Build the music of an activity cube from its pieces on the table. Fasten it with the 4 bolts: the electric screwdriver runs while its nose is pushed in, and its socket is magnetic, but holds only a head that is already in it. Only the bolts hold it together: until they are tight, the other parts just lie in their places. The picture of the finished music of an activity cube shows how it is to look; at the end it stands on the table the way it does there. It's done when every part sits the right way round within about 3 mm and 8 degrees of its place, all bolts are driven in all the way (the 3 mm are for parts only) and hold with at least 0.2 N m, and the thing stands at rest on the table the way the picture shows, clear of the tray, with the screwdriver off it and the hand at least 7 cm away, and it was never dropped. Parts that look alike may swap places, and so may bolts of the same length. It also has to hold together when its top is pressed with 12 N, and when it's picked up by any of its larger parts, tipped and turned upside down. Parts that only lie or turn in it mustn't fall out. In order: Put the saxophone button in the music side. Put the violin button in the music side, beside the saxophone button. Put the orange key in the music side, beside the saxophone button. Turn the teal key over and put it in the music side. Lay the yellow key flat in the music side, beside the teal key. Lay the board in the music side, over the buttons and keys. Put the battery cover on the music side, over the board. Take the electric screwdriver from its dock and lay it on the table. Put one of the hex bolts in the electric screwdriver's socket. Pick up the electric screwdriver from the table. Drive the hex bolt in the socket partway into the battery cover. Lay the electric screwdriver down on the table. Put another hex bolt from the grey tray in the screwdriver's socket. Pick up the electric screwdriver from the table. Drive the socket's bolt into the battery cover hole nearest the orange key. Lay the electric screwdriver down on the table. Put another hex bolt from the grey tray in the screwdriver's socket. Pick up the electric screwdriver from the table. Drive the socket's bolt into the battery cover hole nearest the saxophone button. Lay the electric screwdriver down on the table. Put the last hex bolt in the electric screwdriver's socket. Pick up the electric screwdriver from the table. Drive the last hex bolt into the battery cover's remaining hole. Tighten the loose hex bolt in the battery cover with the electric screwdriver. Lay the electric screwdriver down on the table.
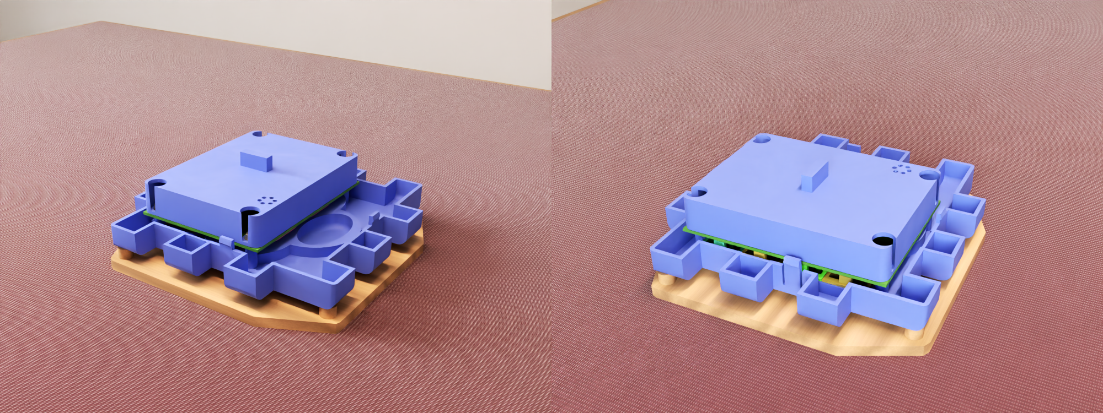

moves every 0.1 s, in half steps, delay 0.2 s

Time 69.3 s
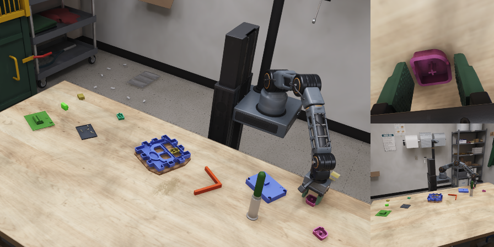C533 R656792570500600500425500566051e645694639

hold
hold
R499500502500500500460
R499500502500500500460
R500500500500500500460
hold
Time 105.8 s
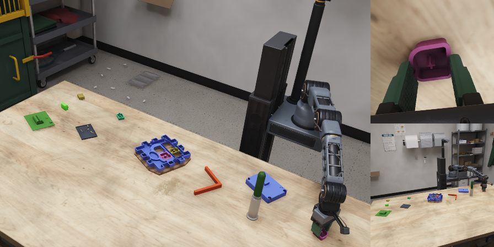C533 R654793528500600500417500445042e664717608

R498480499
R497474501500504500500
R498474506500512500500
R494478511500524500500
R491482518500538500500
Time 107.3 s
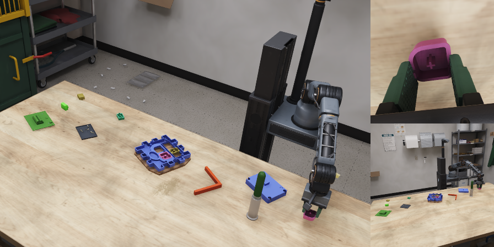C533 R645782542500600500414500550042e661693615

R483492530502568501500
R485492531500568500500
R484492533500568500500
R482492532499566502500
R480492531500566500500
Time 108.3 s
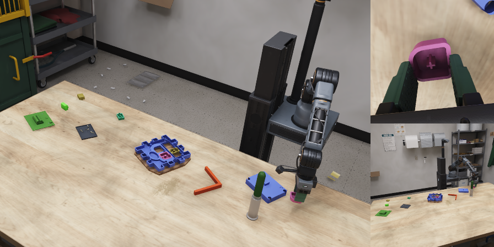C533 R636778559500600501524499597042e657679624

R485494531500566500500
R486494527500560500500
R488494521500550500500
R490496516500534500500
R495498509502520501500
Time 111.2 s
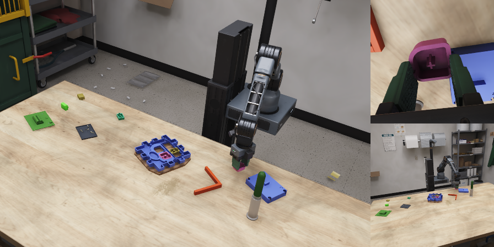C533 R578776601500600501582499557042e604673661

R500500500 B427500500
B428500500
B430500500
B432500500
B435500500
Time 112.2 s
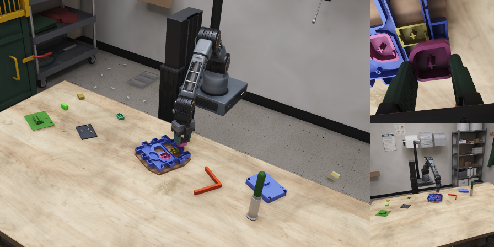C533 R515776638501600501582499557042e541673698

B466500500
B472500500
B478500500
B486500500
B494500500
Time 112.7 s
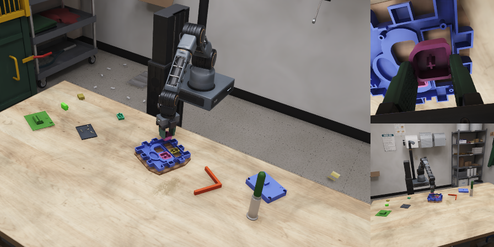C533 R499776648501600501582499557042e523673709

hold
hold
hold
hold
hold
hold
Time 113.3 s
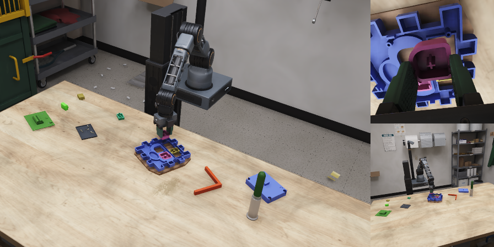C533 R497776649500600501582499557042e520673711

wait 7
R499500497
R496502488
R492506476
R487510464
R484510454500502500500
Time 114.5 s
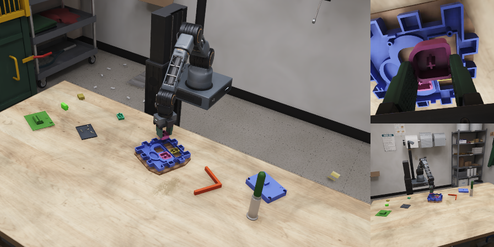C533 R496776648500600501582499557042e520674710

R485508459
R487508470
R495504485
hold
hold
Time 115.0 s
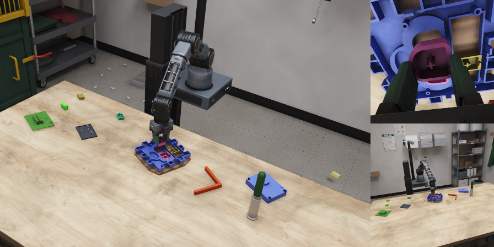C533 R493778638501600501583499556042e517682704

R500500500
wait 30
R498502499
R498506499
R500508500
R501510498
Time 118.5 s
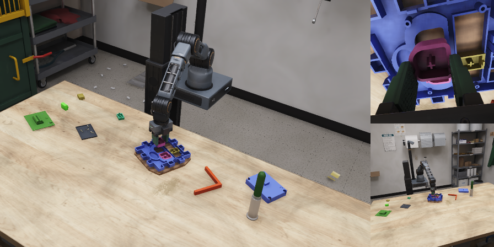C533 R492779637501600501583499556042e517683704

R501512498
R501512498499500502500
R500510500
R499510502
R497512501
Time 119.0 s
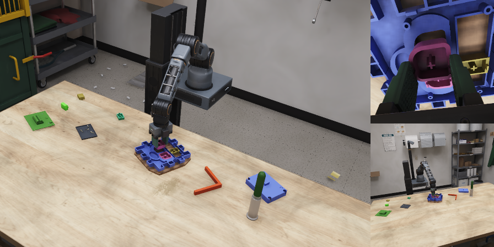C533 R493782637500600500583500556042e517684703

R500512500
R501508498
R500508500
R500508500
R500506500
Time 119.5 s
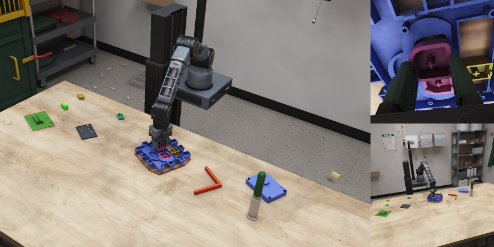C533 R492784637500600500583500556042e517686702

R500504500
R500504500
R500506500
R500506500
R500498500
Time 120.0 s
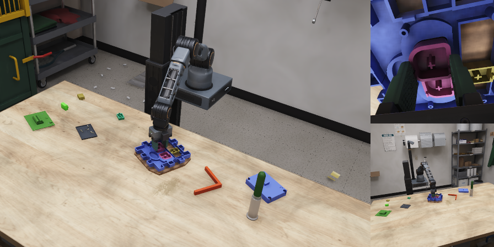C533 R492786637500600500583500556042e517687701

hold
hold
hold
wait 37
R500498500498498499500
hold
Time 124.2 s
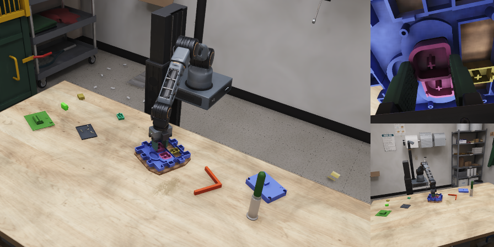C533 R492786637500600500583500556042e517687701

R500500500500500500500
hold
R500504500
R502506501
R502508501
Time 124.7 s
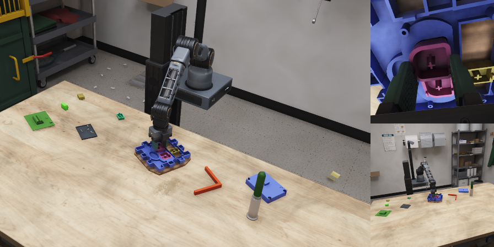C533 R492786637500600500582500557042e516687702

R500510500
R500510500
R500510500
R500508500
R500506500
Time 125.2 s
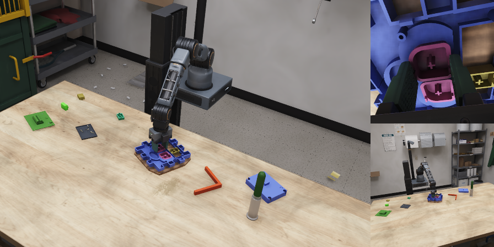C533 R492789637500600500582500557042e516688701

R500504500
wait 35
R500500500500500500514
R500500500500500500506
hold
hold
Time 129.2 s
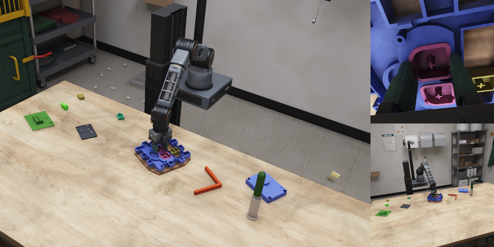C533 R492790637500600500582500557042e516689701

hold
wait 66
R500496500
R500490500
R500482500
R499476502
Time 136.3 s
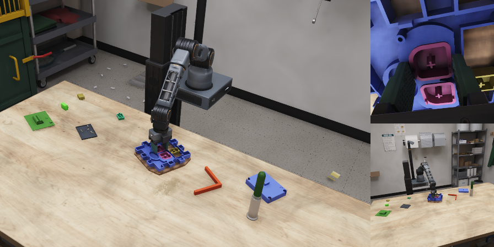C533 R492789637500600500582500557048e516688701

R493472508500494500500
R485470518500486500461
R471472534500476500500
R457476550500466500500
R444482563500456500500
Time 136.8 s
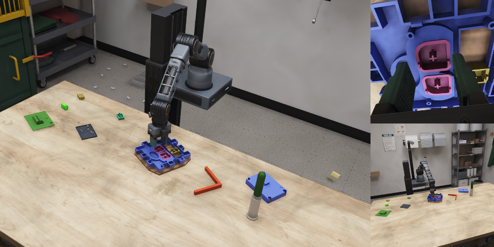C533 R490782640500600500578500562048e516684703

R436488573500448500500
R434494578503444499500
R434498578502444501500
R431500580500444500500
R431498582500444500500
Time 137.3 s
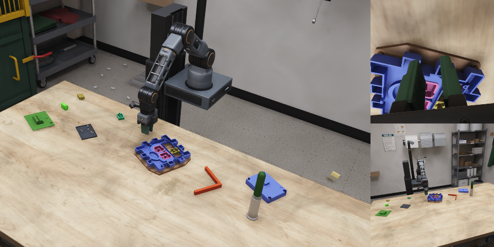C533 R476779656500600500548500588022e509676713

R431500580502444501500
R434504578502442501500
R435510575500446500500
R439518570500450500500
R449530560502456501500
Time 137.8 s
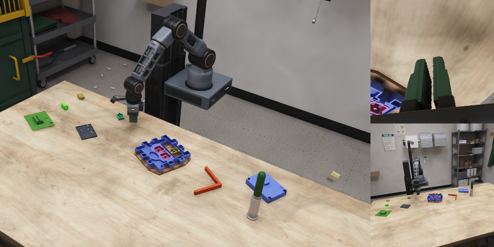C533 R456779680500600500492500600007e501672724

R458536547502464501500
R472528530500476500500
R484520520500486500500
hold
hold
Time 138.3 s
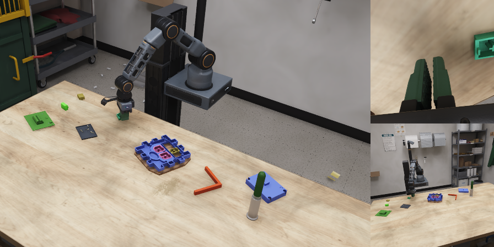C533 R444787693501600499460501592007e492676729

R500500500
R500500500
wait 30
R499500504
R494500511
R491500520
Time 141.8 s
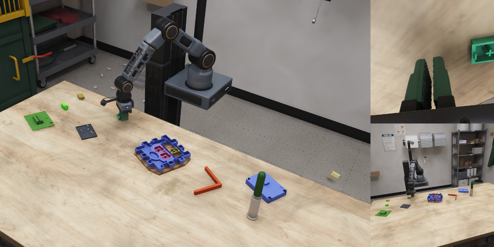C533 R444787693500600500459500591007e491677729

R486500533
R483500547
R477502560
R474504561
R477506553
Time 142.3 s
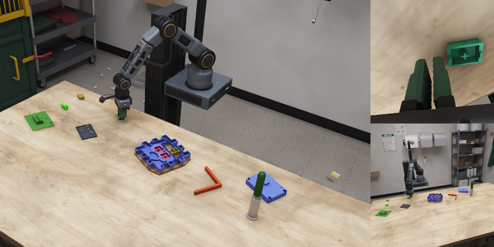C533 R440788702500600500459500591007e489676732

R482508545
R489512532
R493516519
R497516508
R499514502
